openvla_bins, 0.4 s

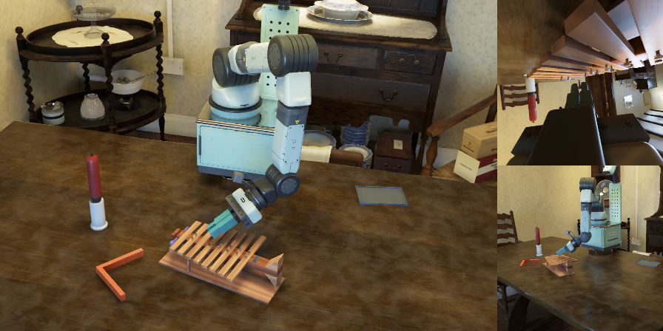R -91 168 1615, -80 59 -5, 43 52 -73, 6. Camera 1072, 4 -86 -51

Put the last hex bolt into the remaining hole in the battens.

128 135 130 128 128 128 0
